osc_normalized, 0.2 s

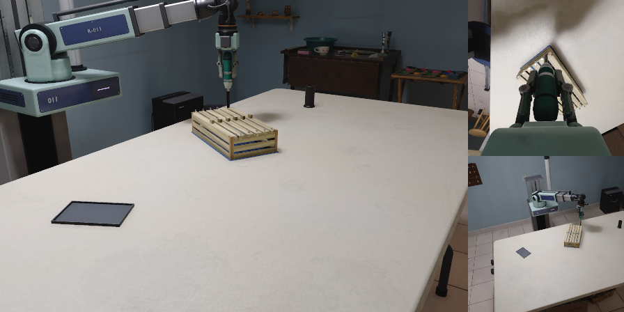R 533 357 193, -1 1 -100, 90 43 0, 30. Base. Camera 1405 -873 449, -53 77 -35, 82 57 -1

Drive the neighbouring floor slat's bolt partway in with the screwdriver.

[0.079, -0.068, 0.015, 0.158, 0.163, 0.001, 0.99, 0.000, 0.000, 0.000]
